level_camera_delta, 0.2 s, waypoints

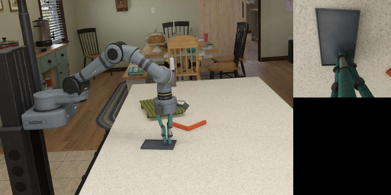R 45 611 1445, 0 100 0, -51 0 86, 12. Base. Camera 631, -2 27 96, 100 8 0

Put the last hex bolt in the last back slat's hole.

R499504499
